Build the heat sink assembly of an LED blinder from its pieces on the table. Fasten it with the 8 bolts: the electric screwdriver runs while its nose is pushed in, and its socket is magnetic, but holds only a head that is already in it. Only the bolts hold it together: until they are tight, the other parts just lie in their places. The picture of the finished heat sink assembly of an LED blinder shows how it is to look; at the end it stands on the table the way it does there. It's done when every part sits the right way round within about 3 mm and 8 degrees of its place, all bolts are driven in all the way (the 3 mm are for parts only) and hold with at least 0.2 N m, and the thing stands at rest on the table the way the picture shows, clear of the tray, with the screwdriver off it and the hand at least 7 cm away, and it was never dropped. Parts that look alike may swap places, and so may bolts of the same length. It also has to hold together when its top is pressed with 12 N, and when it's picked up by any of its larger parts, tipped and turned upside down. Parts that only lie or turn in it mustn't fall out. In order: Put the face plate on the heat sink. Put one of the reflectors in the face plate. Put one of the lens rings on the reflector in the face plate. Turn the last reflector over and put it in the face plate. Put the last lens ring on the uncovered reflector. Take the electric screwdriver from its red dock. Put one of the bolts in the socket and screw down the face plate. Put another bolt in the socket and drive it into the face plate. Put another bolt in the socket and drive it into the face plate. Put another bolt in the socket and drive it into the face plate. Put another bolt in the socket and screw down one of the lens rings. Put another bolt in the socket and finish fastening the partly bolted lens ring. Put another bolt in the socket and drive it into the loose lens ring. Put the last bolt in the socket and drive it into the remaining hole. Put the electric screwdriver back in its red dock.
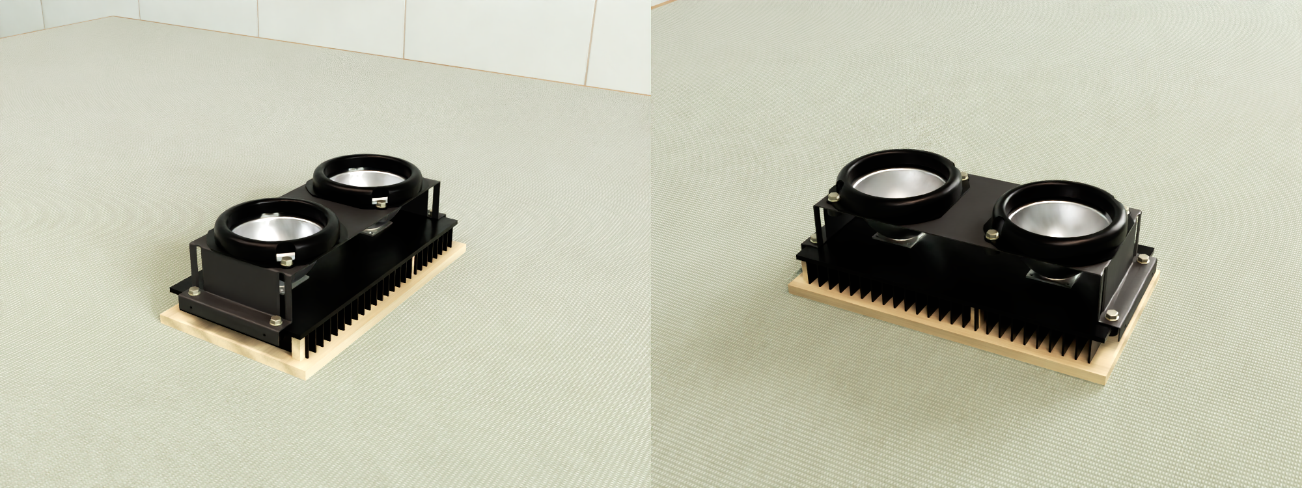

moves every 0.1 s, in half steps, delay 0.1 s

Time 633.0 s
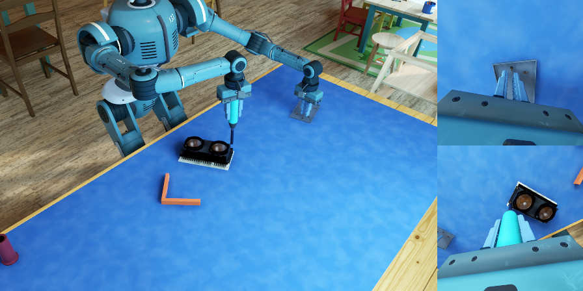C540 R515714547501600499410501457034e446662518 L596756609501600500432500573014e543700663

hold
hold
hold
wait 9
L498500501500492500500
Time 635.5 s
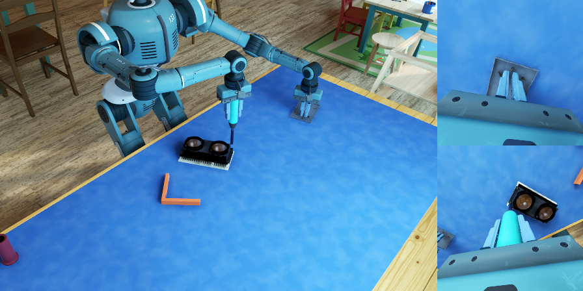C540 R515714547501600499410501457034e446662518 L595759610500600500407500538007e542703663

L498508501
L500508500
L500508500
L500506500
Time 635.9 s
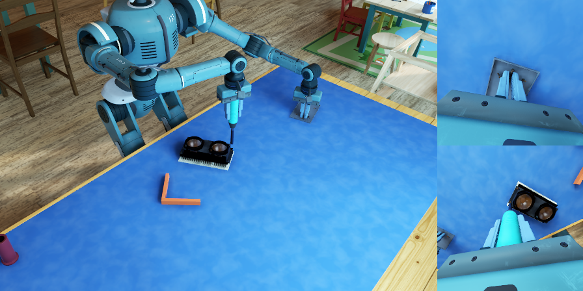C540 R515714547501600499410501457034e446662518 L595760610500600500407500538007e541703663

hold
L500500500
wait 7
L500500500500500500497
hold
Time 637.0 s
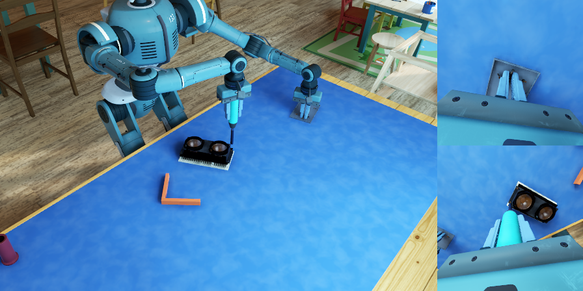C540 R515714547501600499410501457034e446662518 L595761610500600500407500538007e541704662

hold
hold
hold
L500500500500500500497
hold
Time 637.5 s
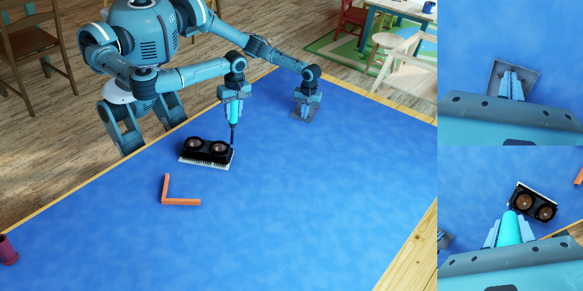C540 R515714547501600499410501457034e446662518 L595761610500600500407500538002e541704662

hold
L500500500500500500505
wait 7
L498498501
L498492501
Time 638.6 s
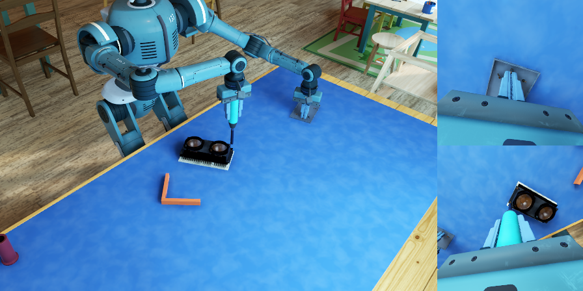C540 R515714547501600499410501457034e446662518 L595761610500600500407500538002e541704662

L500480500
L499464498
L486452492498502505500
L459446482492508514500
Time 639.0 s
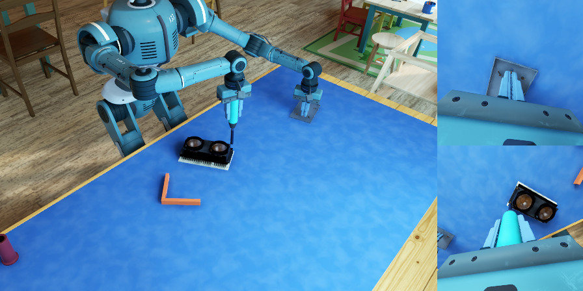C540 R515714547501600499410501457034e446662518 L595757610500600500407500538002e542703663

L435452471487514522500
L422464464485516527500
L415474462483516528500
L412480461483518528500e491516504
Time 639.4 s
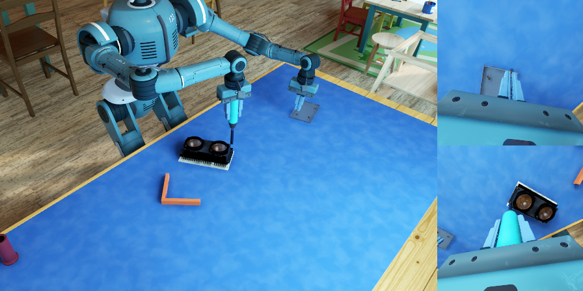C540 R515714547501600499410501457034e446662518 L583747605487599493411492546002e542703664

L410482462481518529500e495508510
L410486460478518528500
R500494500 L410488462478516528500e491512510
R500490500 L410490460478516528500e493508509
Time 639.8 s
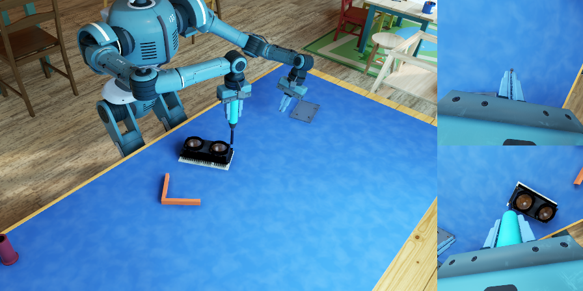C540 R515714547501600499410501457034e446662518 L565743597467593483421482558002e540705666

R499480498 L411490459476514526500
R498468501 L410490460476514526500
R494452507500498500500 L412488461473514525500
R486440518500490500500 L412488461473514525500
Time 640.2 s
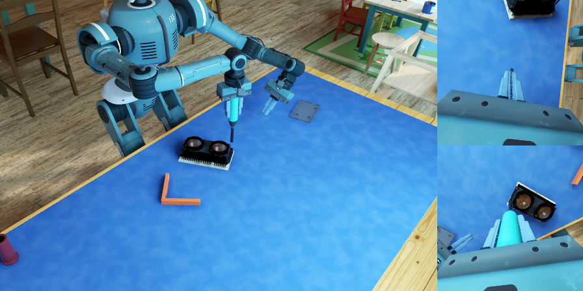C540 R515710547501600499410501457034e446660518 L546741588448581473431479570002e538709667

R474436532500482500500 L415488462473512525500
R461440543500476500500 L412488461473512523500
R454450548500474500500 L412488461473512523500
R453460550500472500500 L413490463473512523500
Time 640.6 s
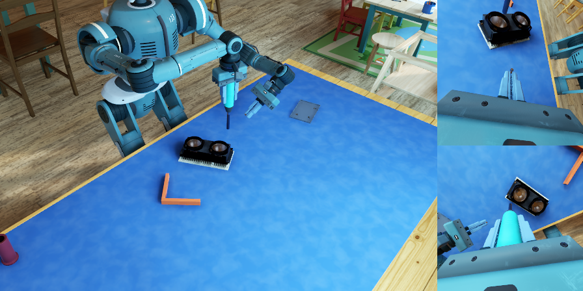C540 R511699552501600499414501449034e444654517 L530738581434566466441481578002e532717665

R453472550501472502500 L415494464472510522500
R454486548501472502500 L416494466472508522500
R461504538500476500500 L419492467472506522500
R479524523500486500500 L428494468473506519500
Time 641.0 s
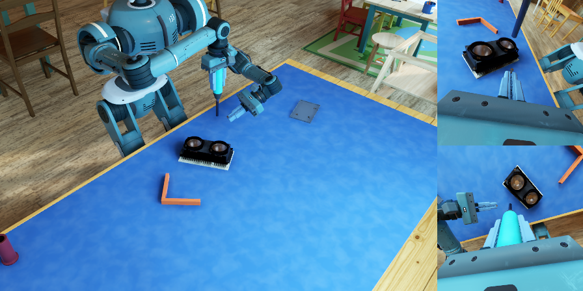C540 R500692564501600499428501431034e443651517 L509736573420544459451490586002e524725663

R491532510 L445496474478504515500
R497524503 L465500481487502509500
R498512501 L479500491494500507500
L490498497497500503500
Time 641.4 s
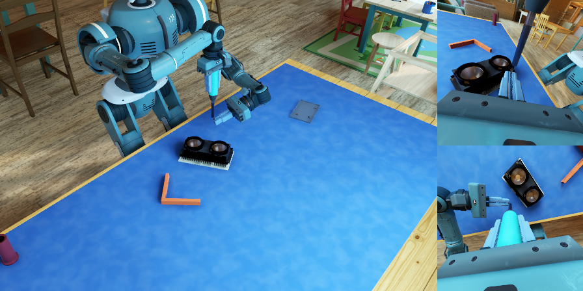C540 R497698567501600499432500426034e443654516 L497735567415529456454499589002e516730660

hold
hold
hold
hold
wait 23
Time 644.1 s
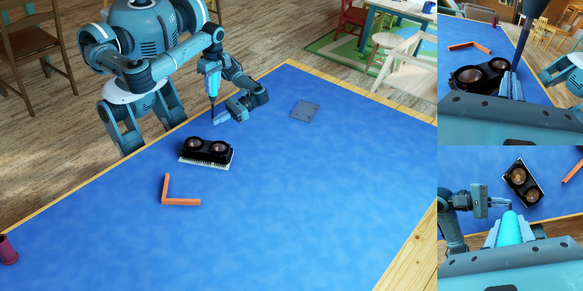C540 R497698567501600500432501427034e443654516 L496735567414527456454499589002e515731660

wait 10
R499500498
hold
R499502498
R499502498
R499502498
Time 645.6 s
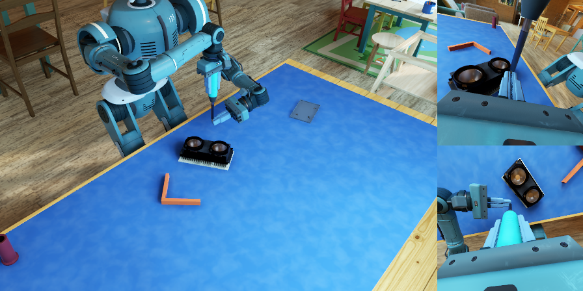C540 R496699566501600500432501427034e442655516 L496735567414527456454499589002e515731660

R499504498 L500500500
R500504500
R500498500
hold
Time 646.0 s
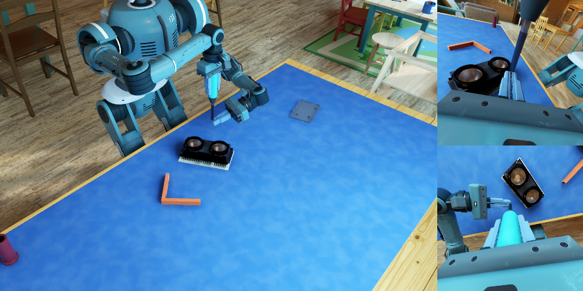C540 R496699566501600500432501427034e442655515 L496736567415527456454499589002e515731660

R500496500
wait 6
R500496500
hold
hold
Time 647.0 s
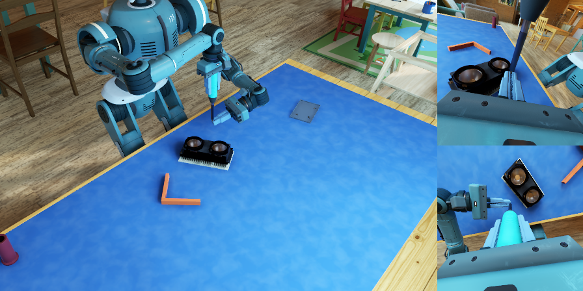C540 R496699566501600500432501427034e442655515 L496735567414527456454499589002e515731660

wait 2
R500502500500494500500
R500502500500472500500
R500502500500450500500
R500500500500438500500
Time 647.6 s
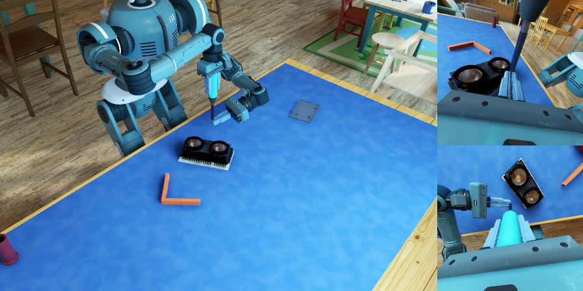C540 R496699566501600500435501424034e442655515 L496735567414527456454499589002e515731660

R500500500500434500500
R501500502500436500500
R501498502500448500500
R500498500500492500500
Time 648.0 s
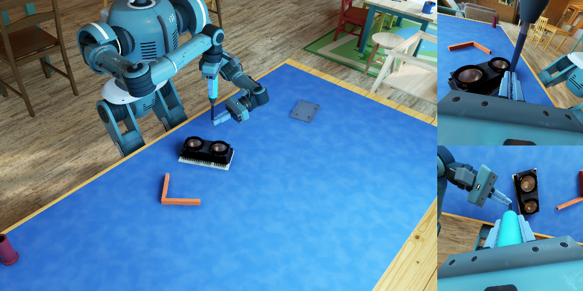C540 R497700566501600500480501402034e443657515 L496735567414527456454499589002e515731660

R500498500500538500500
R500498500500562500500
R500498500500566500500
R500498500499564498500
